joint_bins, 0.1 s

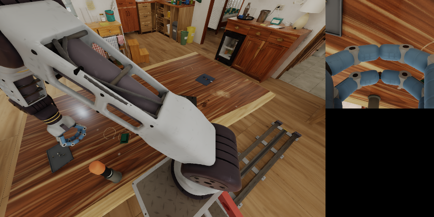R joints -38 48 91 6 52 97, 720 374 842, -20 -5 -98, 45 -89 -5, 0, tips 18 -7 130, 18 7 130, -18 9 130, -18 -9 130. Torso joints 406. Base. Head -34 50. Camera 277 147 1373, 53 -36 -77, -56 -83 0

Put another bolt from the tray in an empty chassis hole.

138 128 131 140 133 114 0 128 128 128 128 128 128 128 128 128 128 128 128 128 128 128 128 128 128
